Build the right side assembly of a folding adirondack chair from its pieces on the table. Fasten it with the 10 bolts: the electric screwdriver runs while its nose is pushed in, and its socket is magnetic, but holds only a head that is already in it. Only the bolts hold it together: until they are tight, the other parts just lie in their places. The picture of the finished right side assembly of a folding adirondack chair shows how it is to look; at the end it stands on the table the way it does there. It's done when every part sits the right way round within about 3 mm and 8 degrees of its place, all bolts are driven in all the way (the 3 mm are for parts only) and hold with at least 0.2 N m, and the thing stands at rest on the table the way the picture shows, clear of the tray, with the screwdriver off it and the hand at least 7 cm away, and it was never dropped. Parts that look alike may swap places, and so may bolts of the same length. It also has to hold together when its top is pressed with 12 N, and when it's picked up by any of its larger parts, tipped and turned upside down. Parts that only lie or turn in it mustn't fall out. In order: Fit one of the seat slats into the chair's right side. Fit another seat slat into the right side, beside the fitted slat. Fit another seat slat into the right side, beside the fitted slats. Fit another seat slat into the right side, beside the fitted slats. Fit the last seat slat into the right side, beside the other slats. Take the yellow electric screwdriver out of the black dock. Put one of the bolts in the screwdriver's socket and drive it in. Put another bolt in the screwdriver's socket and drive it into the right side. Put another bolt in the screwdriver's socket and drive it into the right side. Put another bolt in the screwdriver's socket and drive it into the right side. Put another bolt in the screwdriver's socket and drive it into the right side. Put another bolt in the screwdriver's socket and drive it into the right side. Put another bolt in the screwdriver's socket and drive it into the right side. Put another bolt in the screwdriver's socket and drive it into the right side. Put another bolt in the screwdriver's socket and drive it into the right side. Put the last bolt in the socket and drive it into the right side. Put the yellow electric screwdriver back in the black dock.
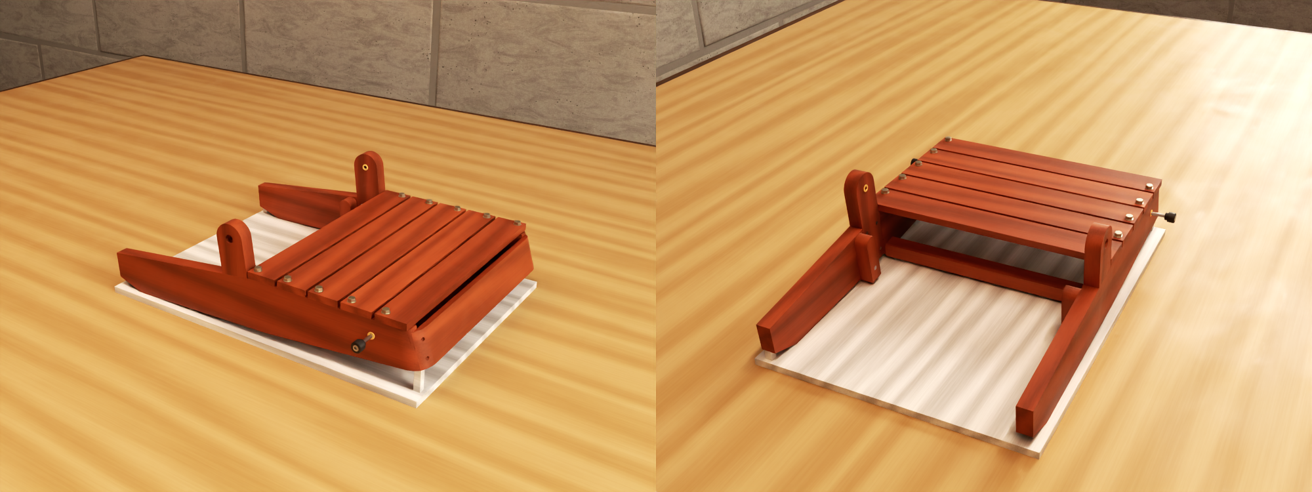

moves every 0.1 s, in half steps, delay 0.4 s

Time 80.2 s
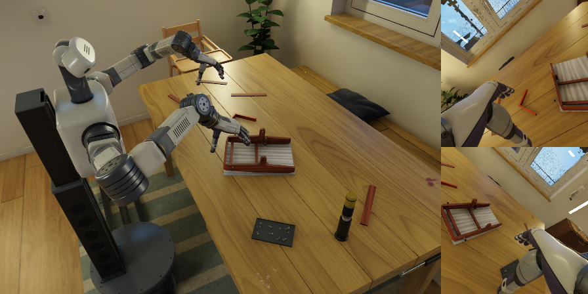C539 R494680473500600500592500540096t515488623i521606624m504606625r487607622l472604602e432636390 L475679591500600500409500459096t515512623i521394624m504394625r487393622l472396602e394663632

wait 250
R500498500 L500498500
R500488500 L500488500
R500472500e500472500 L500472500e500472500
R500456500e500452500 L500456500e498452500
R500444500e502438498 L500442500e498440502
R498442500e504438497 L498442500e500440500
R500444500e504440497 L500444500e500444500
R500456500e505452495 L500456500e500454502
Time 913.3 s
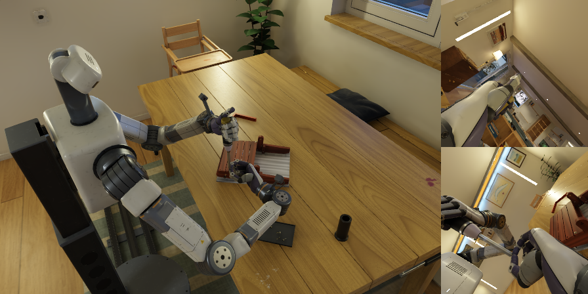C539 R491709472403479509510495599000t518541606i520553607m506545562r490543556l478542551e480715385 L488657460477475406405527516000t568406580i522451587m505455583r489458579l471454575e410717537

Rr500498506l500499504
Rm500500506r500499504l501499503
Rm500500506l501500506
Rm500500505r500498503l501499504
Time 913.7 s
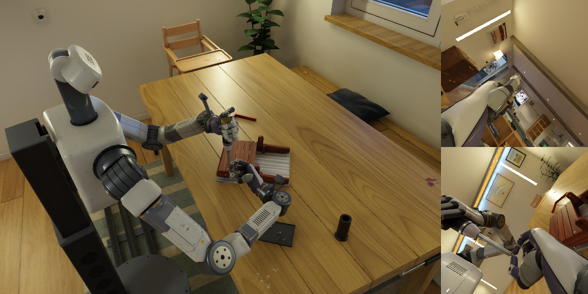C539 R491709472403479509510495599000t518537606i520557607m506545563r490543556l478542551e480715385 L488657460478476406405527516000t568406580i522451587m505455583r489458579l471454575e410717537

R502500500r500498504l500500504
R504500499m500500502l500500502
R510504498
R520508499r500501501
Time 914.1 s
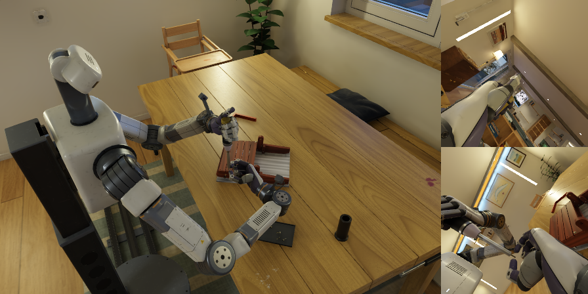C539 R491709472403479509510495599006t518532606i518562607m506544571r490541561l479539555e480715385 L488657460478476406405527516000t568406580i522451587m505455583r489458579l471454575e410717537

R530512499500500498500r500501501
R535514500497502492500
R533516501494504487500 L502500502
R527516504492506477500r500500501 L504506510500498498500
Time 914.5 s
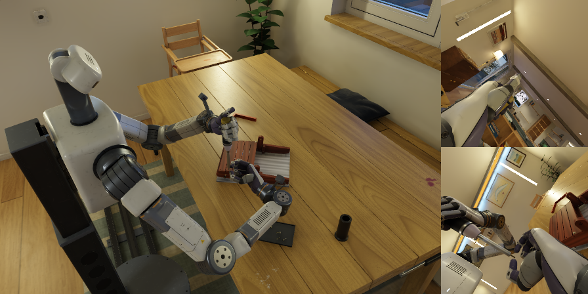C539 R492709472403479509510495599006t518532606i518562607m506544574r490539564l479539559e480715386 L488657460478476406405527516000t568406580i522451587m505455583r489458579l471454575e410717537

R519516505489506471500 L508514523500494498500
R515514508486508466500 L515528540502490498500e481510507
R512514510486510464500 L522540557502488500500
R512512510485510462500 L529554574502486500500
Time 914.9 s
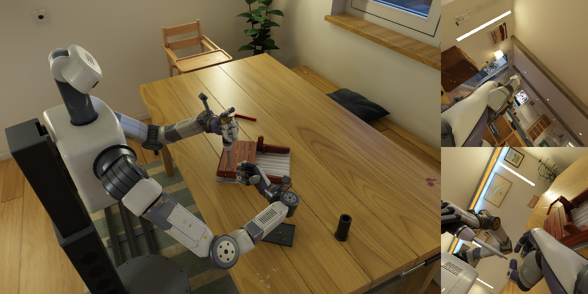C539 R498712472402483510511496599006t518532606i518562607m506544574r490540565l479539560e483713389 L488657460478476406405527516000t568406580i522451587m505455583r489458579l471454575e410717537

R510514510485510462500 L532560584502482498500
R510514509483510462500 L535562587502480498500
R510516509483510460500 L532560584500482498500
R508514511485510462500 L529556574500484500500e484510501
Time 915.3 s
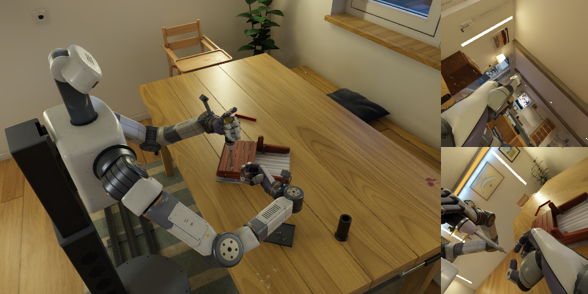C539 R502716474401506516516501599006t518532606i518562607m506544574r490540566l479539560e486709387 L492662467483476405404527510000t568406580i522451587m505455583r489458579l471454575e407719538

R506516513485510462500 L522554559500486500500r500500496
R504516513485510462500 L514550544502490500500
R506516511485510462500 L507544527502494500500
R506516511485510462500 L502532512
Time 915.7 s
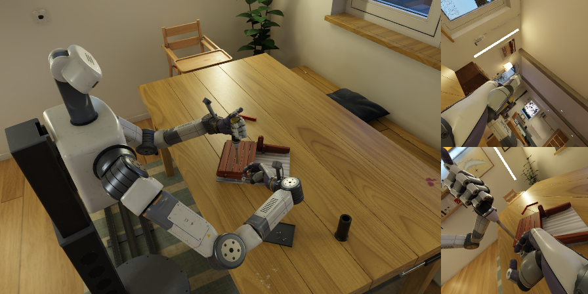C539 R504721476408533520524507597006t518532606i518562607m506544574r490540566l479539560e488705383 L499675484495476403404528498000t568406580i522451587m505455583r489458579l471454575e401723537

R506516511485510462500 L500524500
R506514513485508462500 L500512498
R506516513485508462500 L500508498
R505518515485510462500
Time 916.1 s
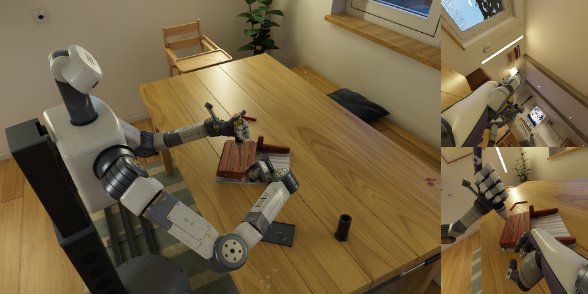C539 R506725479421558521532509594006t518532606i518562607m506544574r490540566l479539560e489701379 L502685494502476403404528491000t568406580i522451587m505455583r489458579l471454575e399725536

R502518514485510462500 L498502498
R504518513483510462500
R504518511483510462500 L498500498
R504520513485510462500
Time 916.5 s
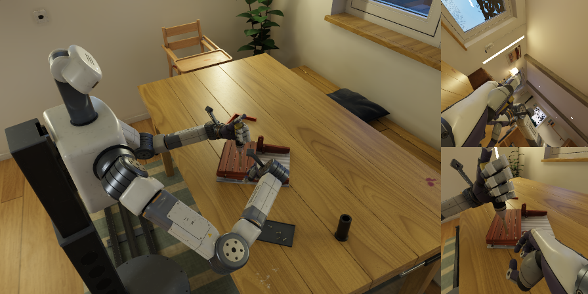C539 R508729481440578518540509591006t518532606i518562607m506544574r490540566l479539560e490698377 L502689494503476403404528490000t568406580i522451587m505455583r489458579l471454575e398726534

R502520514485510462500
R502522514485508462500
R502520514486508464500
R504522511489508469500
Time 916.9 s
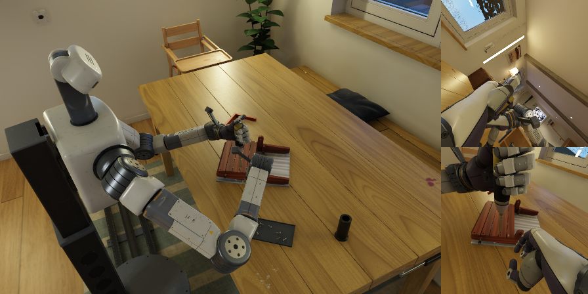C539 R510733483464592512549508587006t518532606i518562607m506544574r490540566l479539560e491696378 L502689494503476403404528490000t568406580i522451587m505455583r489458579l471454575e398726534

R501524508492506479500
R501526504494502487500
R498524502
R500516500499500496500
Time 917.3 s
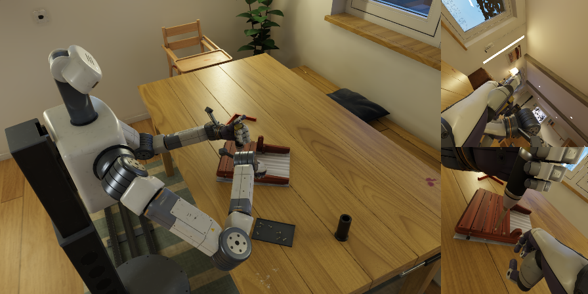C539 R512738486489599504555502583006t518532606i518562607m506544574r490540566l479539560e492699382 L502689494503476403404528490000t568406580i522451587m505455583r489458579l471454575e398726534

R500508500
hold
hold
hold
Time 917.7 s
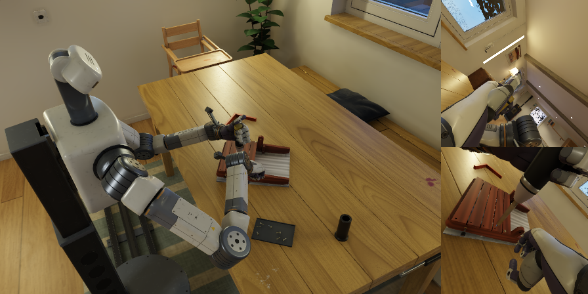C539 R512742487500600500557500582006t518532606i518562607m506544574r490540566l479539560e491701384 L502689494503476403404528490000t568406580i522451587m505455583r489458579l471454575e398726534

hold
hold
hold
hold
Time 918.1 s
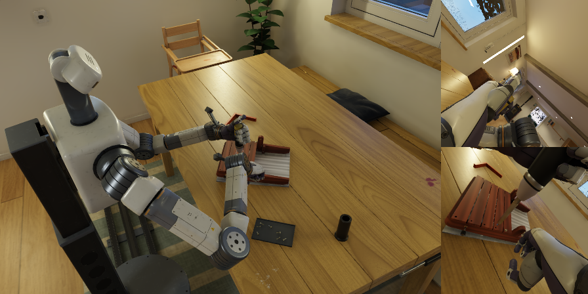C539 R512744487501600500557499582006t518532606i518562607m506544574r490540566l479539560e490702384 L502689494503476403404528490000t568406580i522451587m505455583r489458579l471454575e398726534

hold
hold
hold
hold
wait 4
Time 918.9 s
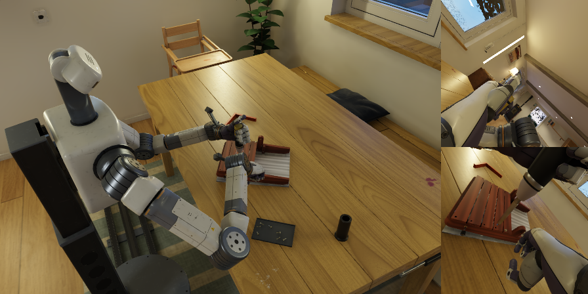C539 R512743487501600500557499582006t518532606i518562607m506544574r490540566l479539560e490702384 L502689494503476403404528490000t568406580i522451587m505455583r489458579l471454575e398726534

hold
hold
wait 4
L500500500
L500506500
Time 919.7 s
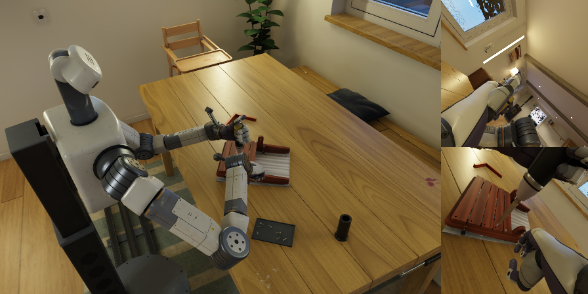C539 R512743487501600500557499582006t518532606i518562607m506544574r490540566l479539560e490702384 L502689494503476403404528490000t568406580i522451587m505455583r489458579l471454575e398726534

L500508500
L500510498
L500506498
L502506498
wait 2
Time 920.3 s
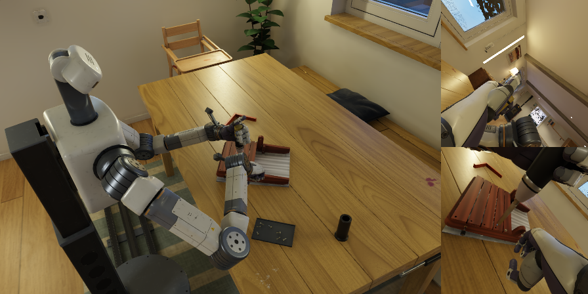C539 R512744487501600500557499582006t518532606i518562607m506544574r490540566l479539560e490702384 L502690494503476403404528490000t568406580i522451587m505455583r489458579l471454575e398726534

hold
hold
hold
hold
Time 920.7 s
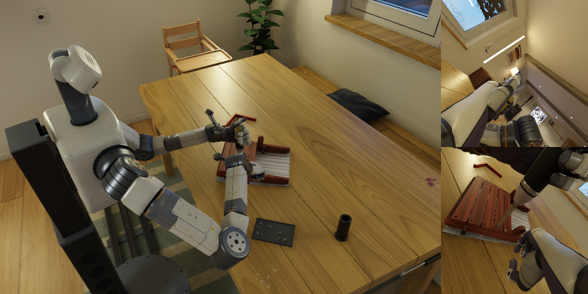C539 R512743487501600500557499582006t518532606i518562607m506544574r490540566l479539560e490702384 L502692493503476403404528490000t568406580i522451587m505455583r489458579l471454575e398726533

hold
L498500500
L498504502
hold
L500504500
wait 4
